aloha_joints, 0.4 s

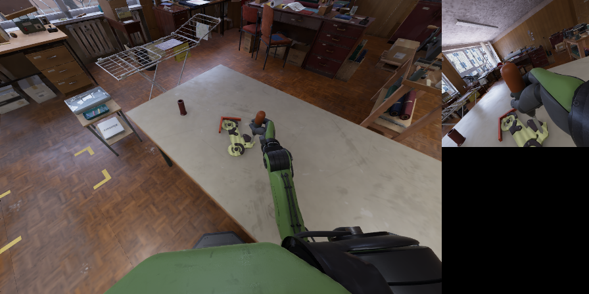R joints -1 11 123 -46 78, 565 -181 985, 75 52 -41, 63 -76 17, 2, tips 15 45 122, 24 63 123, 7 61 124, -10 44 57. Torso joints 701. Base. Head -5 54. Camera 123 -7 1446, 59 -5 -81, -9 -100 0
[-0.012, 0.187, 2.151, -0.801, 1.356, 0.02, 0.015, 0.045, 0.122, 0.024, 0.063, 0.123, 0.007, 0.061, 0.124, -0.010, 0.044, 0.057, 0.701, 0.000, 0.000, 0.000, -0.086, 0.941]

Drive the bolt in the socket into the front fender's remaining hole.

[0.032, 0.041, 2.052, -0.844, 1.204, 0.00, 0.017, 0.065, 0.113, 0.023, 0.058, 0.122, 0.006, 0.050, 0.118, -0.010, 0.043, 0.057, 0.701, 0.000, 0.000, 0.000, -0.087, 0.940]
